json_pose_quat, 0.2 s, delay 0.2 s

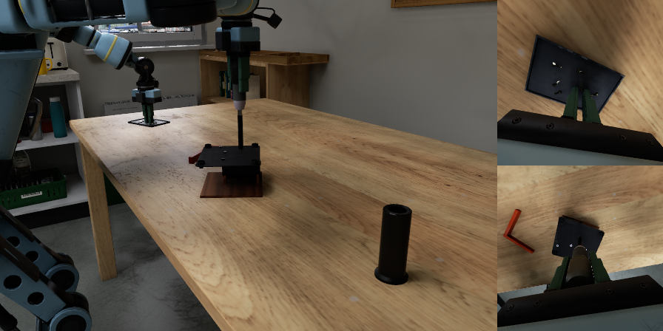R 485 -277 237, 0 0 -100, 0 -100 0, 35. L 504 531 17, 0 -1 -100, 55 -84 0, 10. Base. Camera 50 -1098 356, 46 83 -31, 87 -49 -2
{"right": {"position": [0.485, -0.277, 0.237], "rotation": [0.000, -1.000, -0.001, 0.001], "gripper": 0.035}, "left": {"position": [0.504, 0.531, 0.017], "rotation": [0.003, 0.958, 0.286, -0.002], "gripper": 0.010}, "base": [0.000, 0.000, 0.000]}

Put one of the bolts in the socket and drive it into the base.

{"right": {"position": [0.485, -0.276, 0.234], "rotation": [0.000, -1.000, 0.000, 0.001], "gripper": 0.000}, "left": {"position": [0.505, 0.530, 0.013], "rotation": [0.000, 0.958, 0.286, 0.001], "gripper": 0.000}}
